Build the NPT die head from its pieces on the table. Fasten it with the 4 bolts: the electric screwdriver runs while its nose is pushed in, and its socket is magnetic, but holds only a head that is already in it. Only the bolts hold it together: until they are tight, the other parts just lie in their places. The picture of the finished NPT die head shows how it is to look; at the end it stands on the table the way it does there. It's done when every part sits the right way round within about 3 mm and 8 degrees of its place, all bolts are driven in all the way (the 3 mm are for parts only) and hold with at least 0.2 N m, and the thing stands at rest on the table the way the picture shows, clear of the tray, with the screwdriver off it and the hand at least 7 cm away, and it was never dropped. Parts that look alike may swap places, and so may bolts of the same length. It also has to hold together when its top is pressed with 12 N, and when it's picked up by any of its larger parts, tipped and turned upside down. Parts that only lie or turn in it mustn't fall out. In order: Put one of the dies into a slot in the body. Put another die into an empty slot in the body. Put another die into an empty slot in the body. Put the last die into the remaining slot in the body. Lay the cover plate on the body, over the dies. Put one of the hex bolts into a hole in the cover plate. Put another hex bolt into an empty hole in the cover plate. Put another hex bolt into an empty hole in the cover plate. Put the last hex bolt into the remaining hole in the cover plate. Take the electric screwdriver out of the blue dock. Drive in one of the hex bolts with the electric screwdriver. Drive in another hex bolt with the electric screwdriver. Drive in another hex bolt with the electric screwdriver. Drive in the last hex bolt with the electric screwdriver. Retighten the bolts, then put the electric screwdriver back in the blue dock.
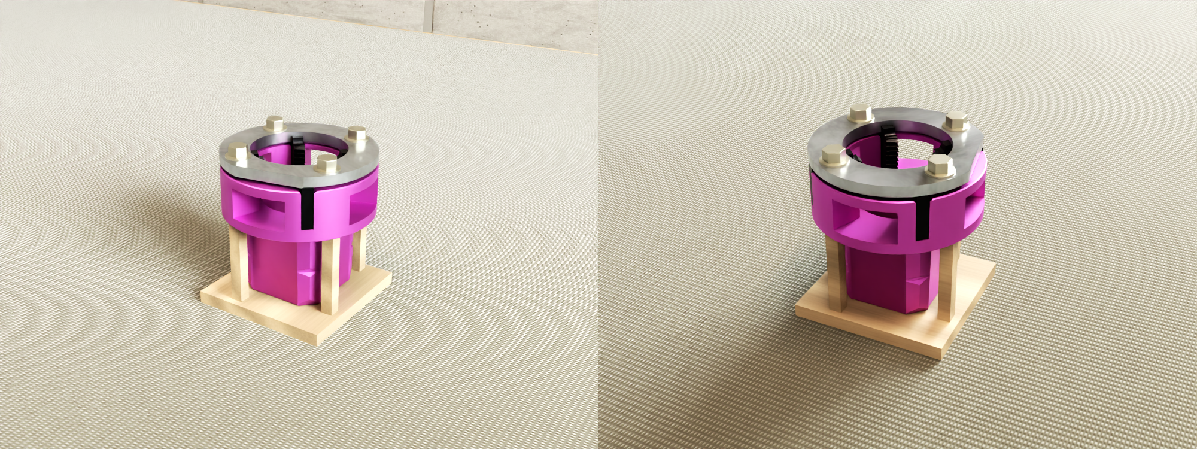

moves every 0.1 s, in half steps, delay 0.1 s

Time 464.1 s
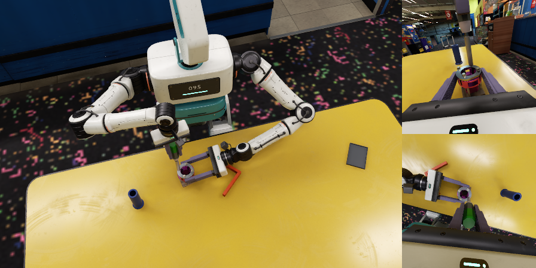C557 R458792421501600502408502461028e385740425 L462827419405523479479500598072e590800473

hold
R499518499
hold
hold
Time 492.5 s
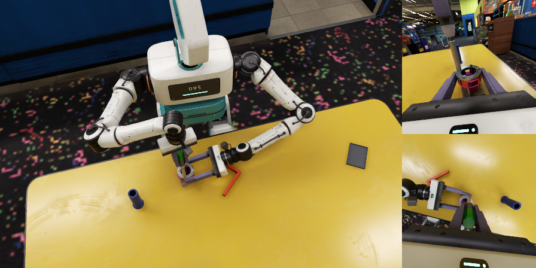C557 R465793413501600501408502461028e395753418 L462827419405524479479499598072e591800472

hold
hold
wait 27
R499516499
R499512499
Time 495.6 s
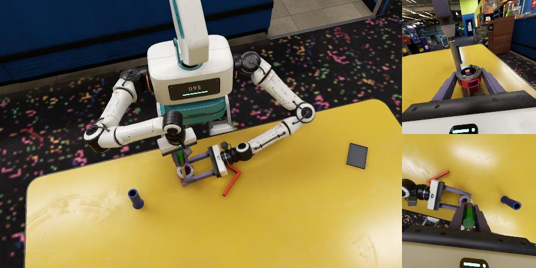C557 R465793413501600501408502461028e395753418 L462827419405524479478499598072e591800472

R499506499e496494502
R499498499
R499488501e495474506
R499480504e492462509
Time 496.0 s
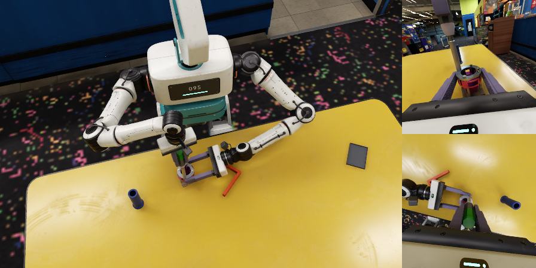C557 R465792413501600502408502461028e395752418 L462827419405524479479499598072e591800472

R498472511e493456510
R499478521e492458512
R504488531e492462512
R505494542e493464513
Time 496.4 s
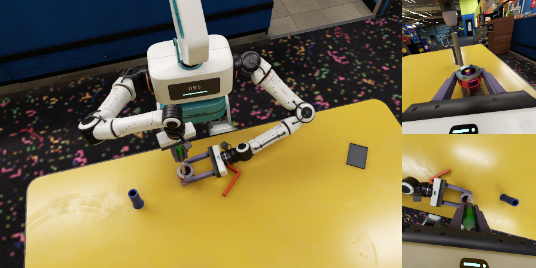C557 R465788417501600501408501461028e393743421 L462827419405524480479499598072e591800472

R505498548e495470512
R505502542
R505504530
R504506517
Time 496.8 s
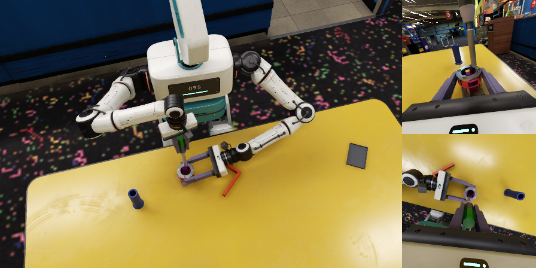C557 R466788426501600501408501461028e393737423 L462827419405524479479499598072e590800473

R500506508
R500504503
hold
hold
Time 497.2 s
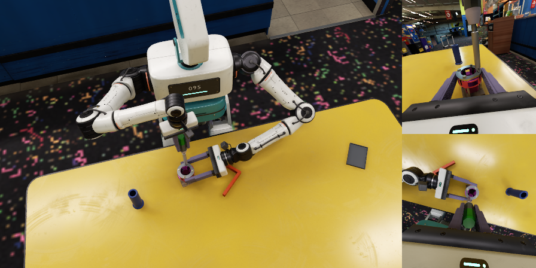C557 R466789427501600501408501461028e393738422 L462827419405524479479499598072e591800473

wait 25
R501502501
R503506500
R503508500
R500510500
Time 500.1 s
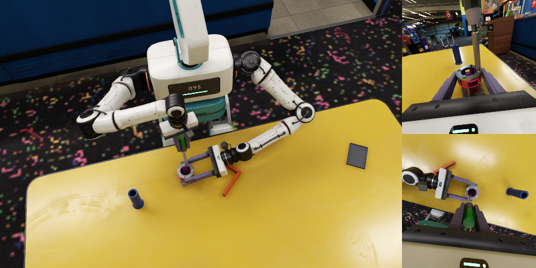C557 R466789428501600501408501461028e393738422 L462827419405524479479499598072e590800473

R500508500
R500508500
R501510499
hold
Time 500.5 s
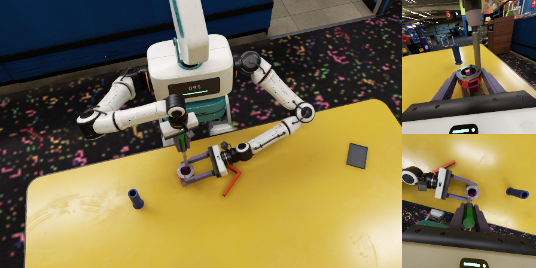C557 R466790428501600502408501461028e393738422 L462827419405524479479499598072e590800473

R499510499
hold
R497506500
R497508500
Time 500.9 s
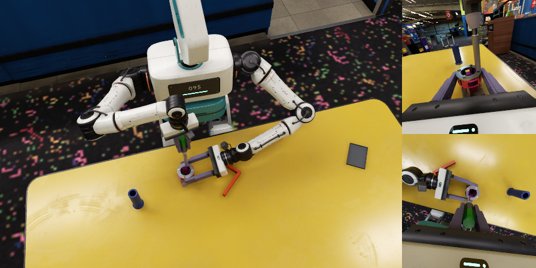C557 R467791428501600502408502461028e393739422 L462827419405524479479499598072e591800473

hold
hold
hold
hold
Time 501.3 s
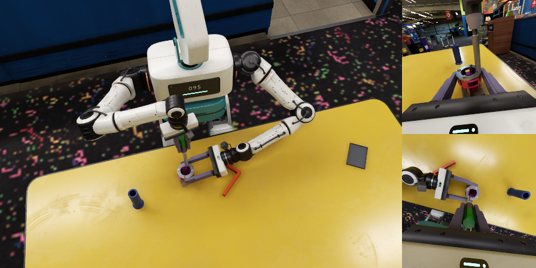C557 R467791428501600501408502461028e393739422 L462827419405524479479499598072e590800473

Re516556480
hold
hold
hold
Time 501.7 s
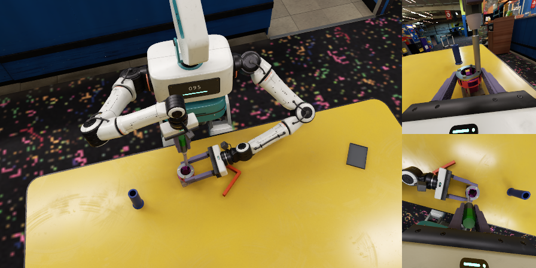C557 R467791428501600501408502461028e395745420 L462827419405524479479499598072e591800472

R497510500
R499512499
R499514499
hold
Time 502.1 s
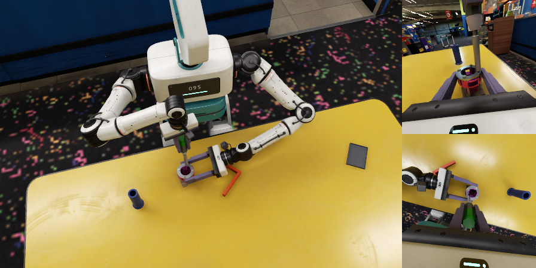C557 R466792428501600501408502461028e395746420 L462827419405524479479499598072e591800472

R497514500
R497516500
hold
R499516499
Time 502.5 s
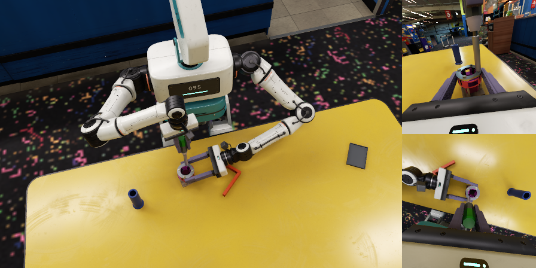C557 R466792428502600501408502461028e395746419 L462827419405524479479499598072e591800472

hold
hold
R497516500
hold
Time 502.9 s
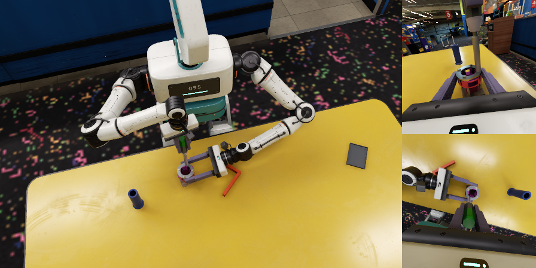C557 R467792428501600502408502461028e395746419 L462827419405524479479499598072e591800472

R499516499
R499516499
hold
R497516500
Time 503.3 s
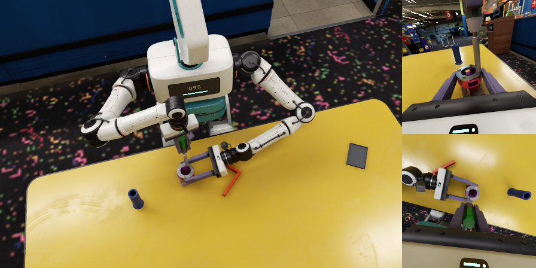C557 R467792428501600502408502461028e395746419 L462827419405524479479499598072e591800472

hold
R497516500
R499516499
hold
